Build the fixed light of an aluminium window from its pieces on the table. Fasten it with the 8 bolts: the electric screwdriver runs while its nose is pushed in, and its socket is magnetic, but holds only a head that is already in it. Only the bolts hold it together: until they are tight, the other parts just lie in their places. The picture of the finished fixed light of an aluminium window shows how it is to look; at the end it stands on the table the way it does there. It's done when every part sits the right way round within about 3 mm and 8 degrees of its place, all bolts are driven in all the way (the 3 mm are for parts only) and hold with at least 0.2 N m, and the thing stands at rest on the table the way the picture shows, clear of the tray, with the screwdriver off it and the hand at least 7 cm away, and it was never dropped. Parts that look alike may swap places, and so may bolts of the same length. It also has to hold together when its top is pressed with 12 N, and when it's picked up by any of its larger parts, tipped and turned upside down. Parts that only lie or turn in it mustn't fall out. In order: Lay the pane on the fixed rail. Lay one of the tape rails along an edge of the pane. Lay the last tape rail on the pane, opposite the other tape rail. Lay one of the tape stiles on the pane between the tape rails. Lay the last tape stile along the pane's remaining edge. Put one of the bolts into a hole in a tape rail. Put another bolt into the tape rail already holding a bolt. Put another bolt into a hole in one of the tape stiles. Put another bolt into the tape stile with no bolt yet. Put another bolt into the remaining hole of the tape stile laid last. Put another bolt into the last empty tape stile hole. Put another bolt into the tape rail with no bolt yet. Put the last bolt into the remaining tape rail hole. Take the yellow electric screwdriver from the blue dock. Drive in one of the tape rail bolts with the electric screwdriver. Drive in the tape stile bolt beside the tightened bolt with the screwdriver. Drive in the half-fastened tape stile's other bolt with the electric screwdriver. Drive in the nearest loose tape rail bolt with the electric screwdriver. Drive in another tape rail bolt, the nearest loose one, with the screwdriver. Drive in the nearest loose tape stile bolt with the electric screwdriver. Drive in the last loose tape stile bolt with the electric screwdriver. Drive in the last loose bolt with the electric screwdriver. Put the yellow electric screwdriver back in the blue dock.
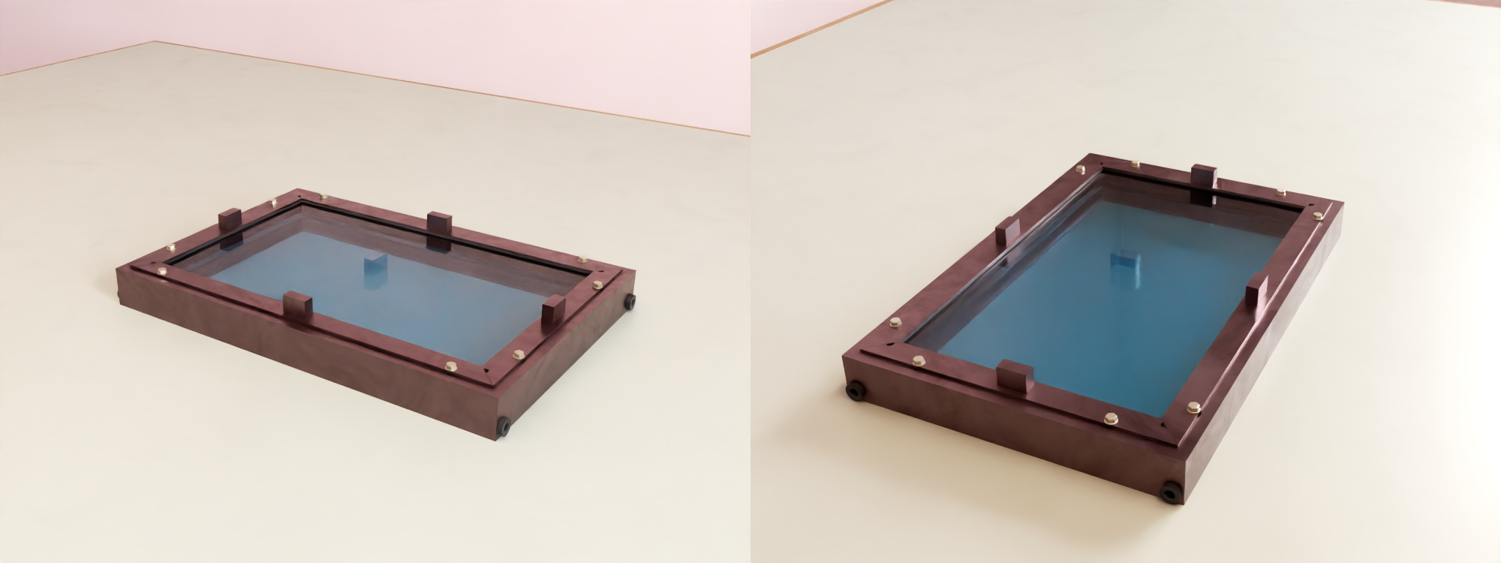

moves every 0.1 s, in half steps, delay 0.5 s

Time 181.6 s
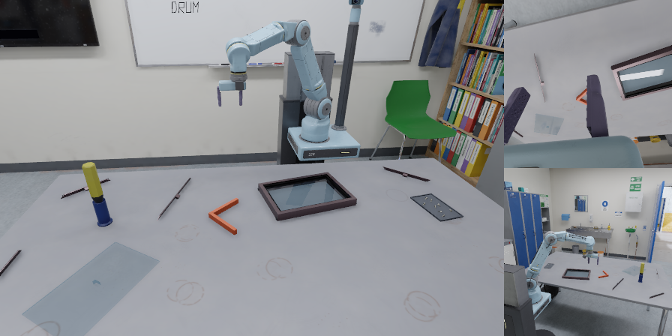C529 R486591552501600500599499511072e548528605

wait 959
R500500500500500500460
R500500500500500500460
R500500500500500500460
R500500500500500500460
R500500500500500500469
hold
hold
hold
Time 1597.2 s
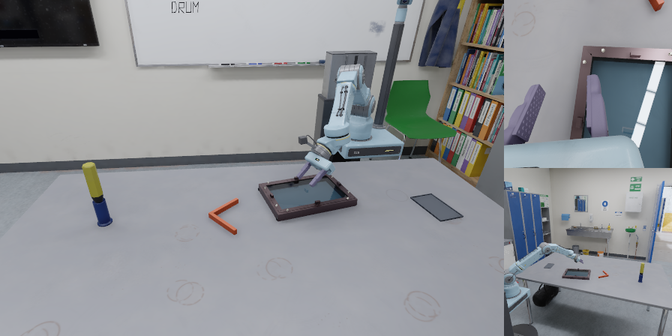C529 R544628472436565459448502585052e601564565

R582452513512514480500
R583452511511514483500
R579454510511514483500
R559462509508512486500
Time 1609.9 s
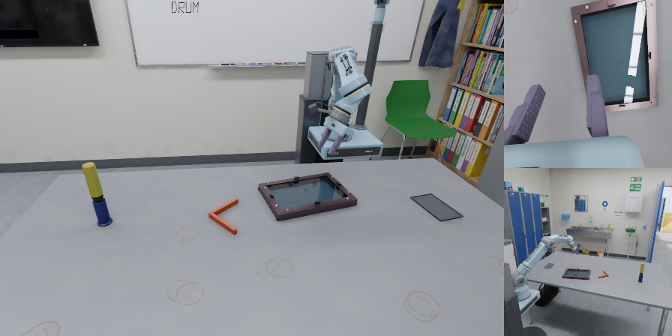C529 R546604476453587484468500595052e583550565

B499433499
B499432499
B498429500
B498429500
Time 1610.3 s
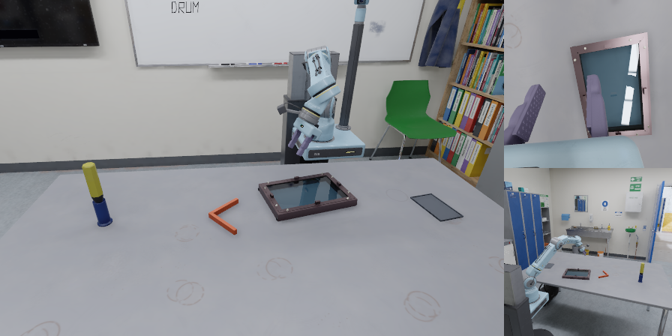C529 R524604474453587484468500595052e558550563

B498428500
B498428500
B498428500
B498429500
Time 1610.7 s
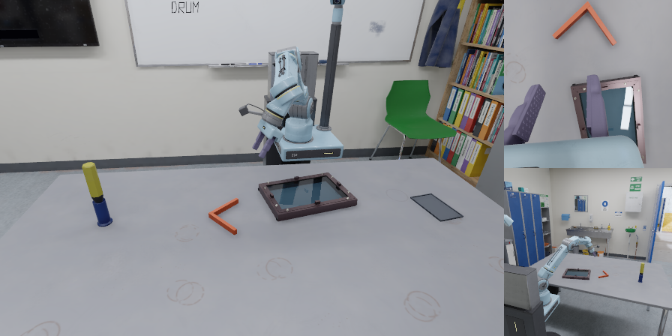C529 R493604471453587484469500595052e527550560

B499431499
B499432499
B498433500
B498435500
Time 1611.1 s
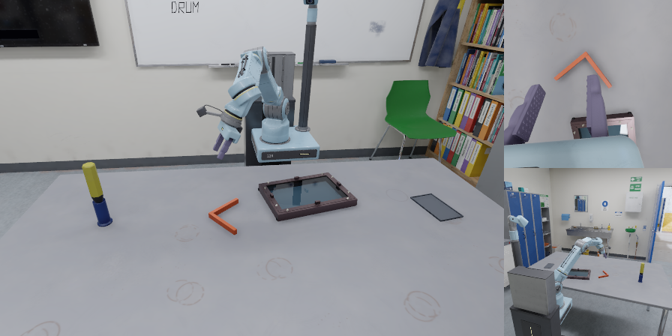C529 R462604469453587484468500595052e496550557

B498438500
B499440500
B499444500
B498448500
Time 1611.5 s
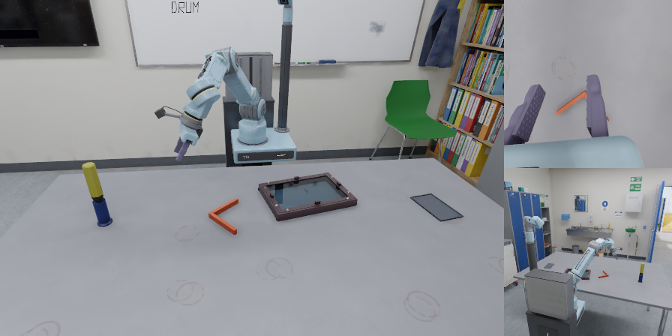C529 R428604466454587484469500595052e466550554

B499452499
B499455499
B499460500
B500465500
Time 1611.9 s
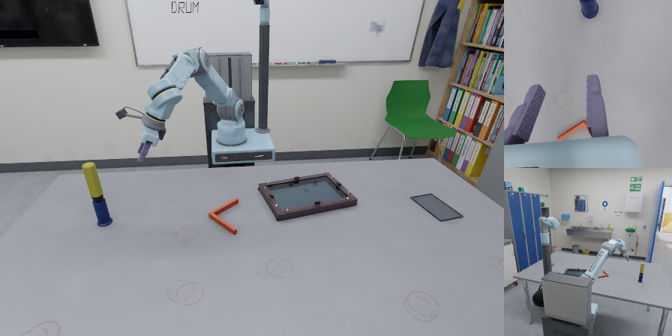C529 R406604463453587485469500595052e440550552

B499469500
B499474500
B500479500
B500484500
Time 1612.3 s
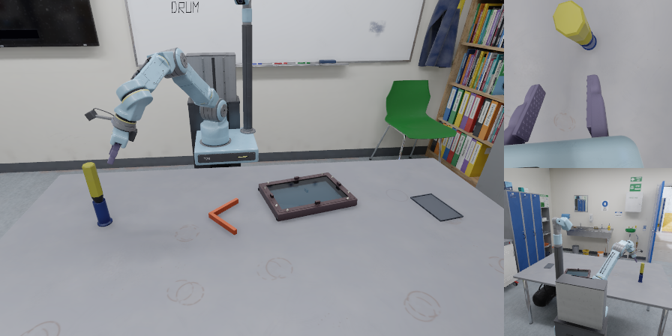C529 R386604462454587485469500595052e420550550

B500489500
hold
hold
hold
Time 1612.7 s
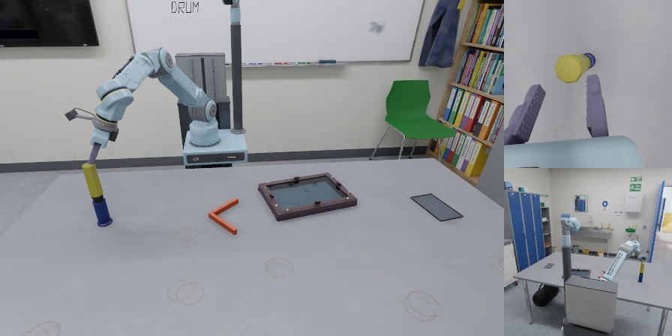C529 R373604460453587485469500595052e408550549

hold
hold
hold
hold
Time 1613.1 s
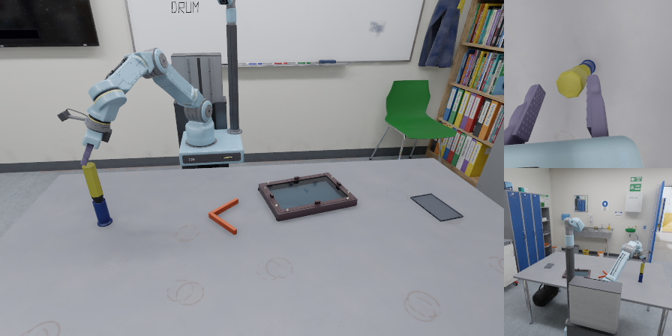C529 R371604460453587485469500595052e405550549

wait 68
R500504500
R500512500
R501524497
R502538495
R502546495
R500542496
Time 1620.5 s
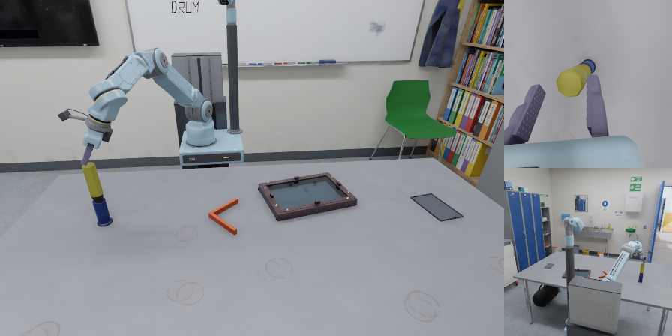C529 R371604460453587485469500595052e405550549

R500532494
R499528492
R497524493
R496516495
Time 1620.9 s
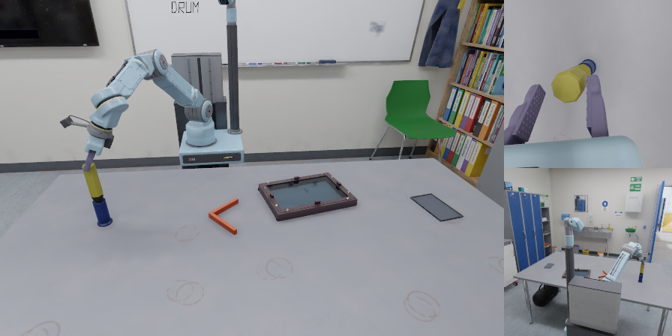C529 R372612460453587485469500595052e405552547

R497508497
hold
hold
R500500500500500500460
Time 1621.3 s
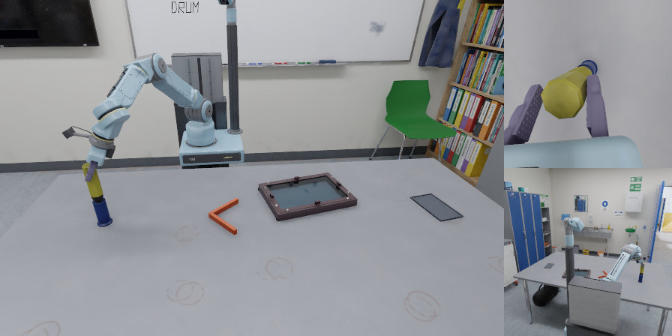C529 R371618458453587485469500595052e404555545

R500500500500500500460
R500500500500500500460
R500500500500500500490
R500500500500500500490
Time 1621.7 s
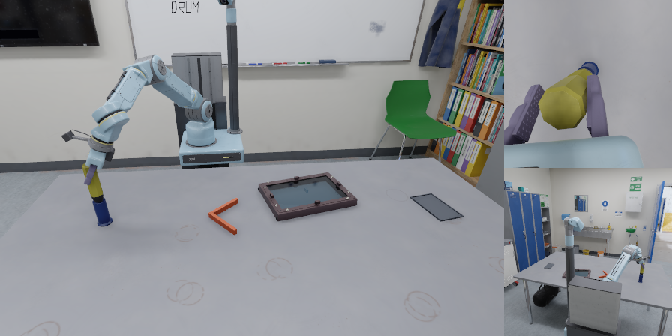C529 R371619458453587485469500595051e404555544

R500500500500500500490
hold
hold
hold
